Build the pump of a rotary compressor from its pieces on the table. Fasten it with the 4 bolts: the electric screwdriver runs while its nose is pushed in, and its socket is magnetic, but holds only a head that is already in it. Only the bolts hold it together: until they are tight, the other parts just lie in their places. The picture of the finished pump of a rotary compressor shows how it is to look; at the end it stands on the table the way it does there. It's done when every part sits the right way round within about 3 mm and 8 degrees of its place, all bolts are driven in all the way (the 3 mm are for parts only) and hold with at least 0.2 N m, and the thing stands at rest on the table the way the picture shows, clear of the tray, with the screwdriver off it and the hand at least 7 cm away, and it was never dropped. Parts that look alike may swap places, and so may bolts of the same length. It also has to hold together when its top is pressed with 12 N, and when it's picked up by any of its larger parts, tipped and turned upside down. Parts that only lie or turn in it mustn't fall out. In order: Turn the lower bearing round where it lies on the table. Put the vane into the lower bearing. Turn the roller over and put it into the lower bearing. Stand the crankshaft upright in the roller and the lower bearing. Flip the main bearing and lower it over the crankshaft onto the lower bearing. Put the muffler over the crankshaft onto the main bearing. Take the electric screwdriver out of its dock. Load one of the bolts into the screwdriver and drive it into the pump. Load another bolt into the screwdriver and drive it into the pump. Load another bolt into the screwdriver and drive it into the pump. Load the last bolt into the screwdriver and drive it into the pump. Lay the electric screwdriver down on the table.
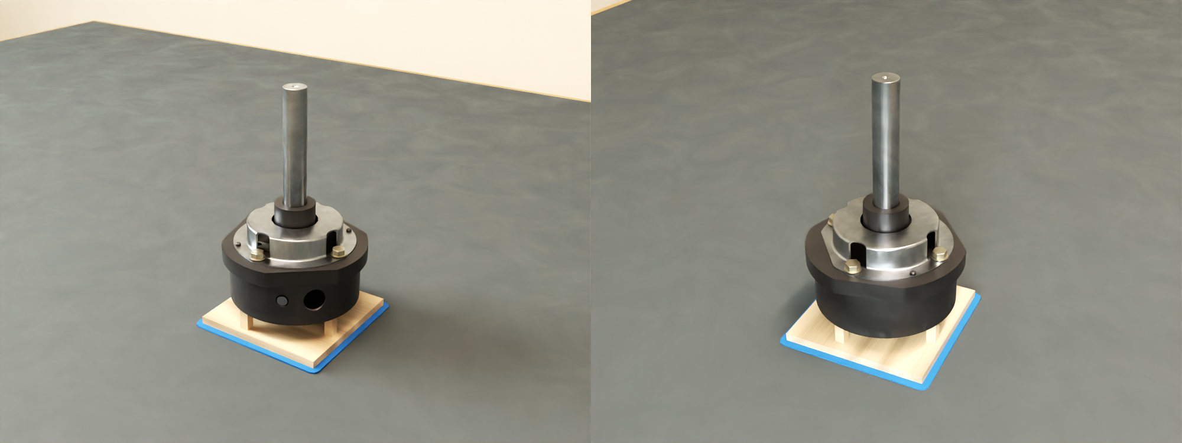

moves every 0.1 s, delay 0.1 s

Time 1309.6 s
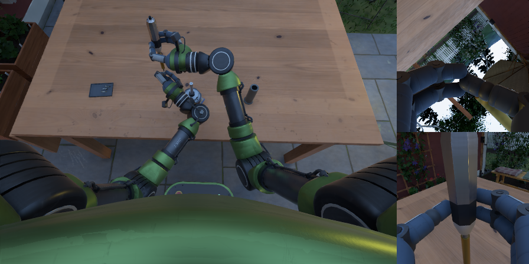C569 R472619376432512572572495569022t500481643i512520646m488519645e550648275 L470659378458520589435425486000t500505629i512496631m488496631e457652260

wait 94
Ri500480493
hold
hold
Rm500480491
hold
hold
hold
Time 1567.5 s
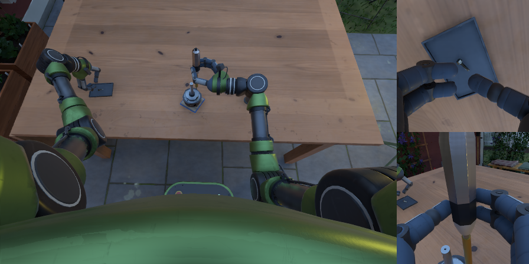C569 R505648375431511572572498569022t500481644i512520646m488520645e560652262 L381693388500600501546500589011t500514629i512486630m488487630e420633299

L501499498500514504500
L501500498500520506500
L502500498500527507500
L503501497500532508500
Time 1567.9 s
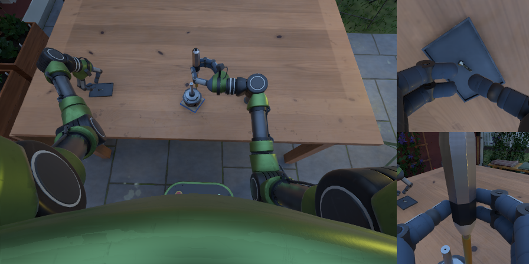C569 R505648375431511572572498569022t500481644i512520646m488520645e560652262 L381693388494600501563503578011t500514629i512486630m488487630e419632300

L503501497500536508500
L503501498500538509500
L503501499500539509500
L503501498500539509500
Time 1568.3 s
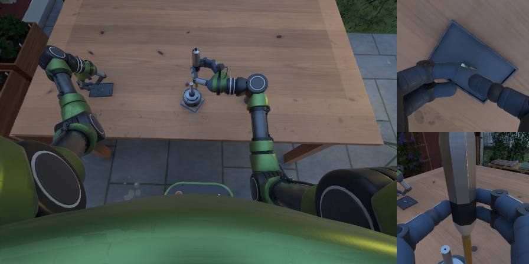C569 R505648375431511572572498569022t500481644i512520646m488520645e560652262 L382694387485599506589511544011t500514629i512486630m488487630e419631302

L503501498500540508500
L503501498500540508500
L503501499500540508500
L503501499499539508500
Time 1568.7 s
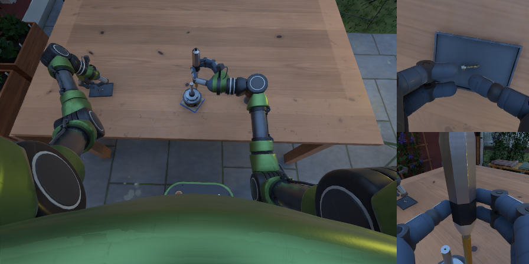C569 R505648375431511572572498569022t500481644i512520646m488520645e560652262 L382695387480597515598520500011t500514629i512486630m488487630e419629304

L503502498499539508500
L502501498499539508500
L502501499499540507500
L502500499499540507500
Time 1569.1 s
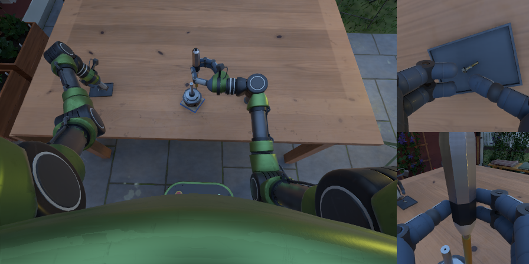C569 R497648375431511572572498569022t500481644i512520646m488520645e552651261 L374696386480595523588528462011t500514629i512486630m488487630e412628305

L503500500499540507500
L503500500499539508500
L503500499498539507500
L502499499498539507500
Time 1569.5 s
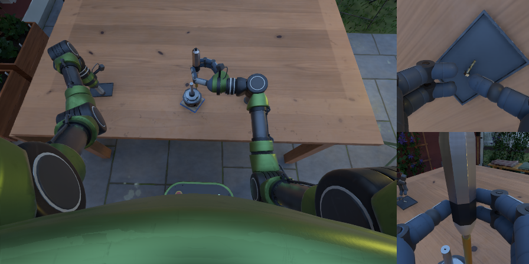C569 R505648375431511572572498569022t500481644i512520646m488520645e560652262 L383697387485594531555534424011t500514629i512486630m488487630e421628307

L502498499497540507500
L502497499497540507500
L503497499497540507500
L503497499497539507500
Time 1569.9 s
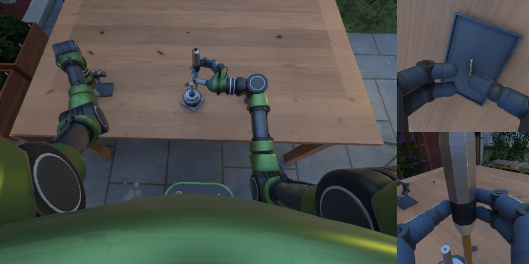C569 R505648375431511572572498569022t500481644i512520646m488520645e560652262 L383697387492594534517535408011t500514629i512486630m488487630e422628307

L503497499497539507500
L503497498497539506500
L502496499496540506500
L502496499496540506500
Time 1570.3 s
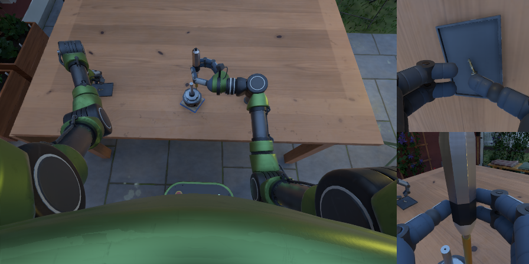C569 R505648375431511572572498569022t500481644i512520646m488520645e560652262 L383696387501595532466531411011t500514629i512486630m488487630e425630307

L502496499496540507500
L502496499496539507500
L502496499496539507500
L502496500495539507500
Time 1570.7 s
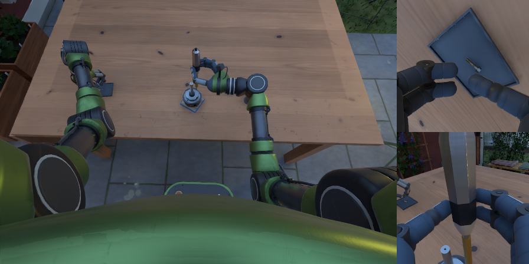C569 R497648375431511572572498569022t500481644i512520646m488520645e552651261 L376695387507596526432524431011t500514629i512486630m488487630e418631305

L501496500495540507500
L501496500495540507500
L501497500495540506500
L502497500495539507500
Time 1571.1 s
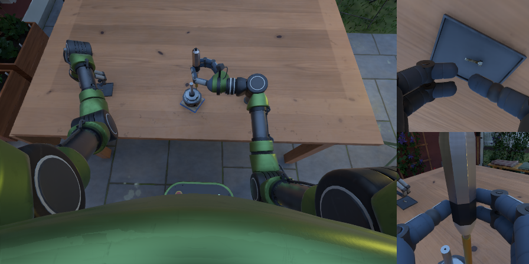C569 R505648375431511572572498569022t500481644i512520646m488520645e560652262 L384694388510598517406515468011t500514629i512486630m488487630e428633304

L501497501495539507500
L502497501495539507500
L501497501495538507500
L501498500496535507500
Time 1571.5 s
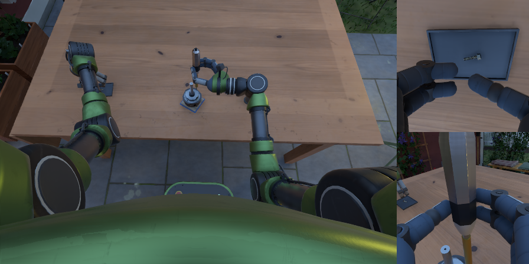C569 R505648375431511572572498569022t500481644i512520646m488520645e560652262 L384694389508600506401507513011t500514629i512486630m488487630e430635302

L500497501497531506500
L500498500497525505500
L500498500498517504500
L500498500499511503500
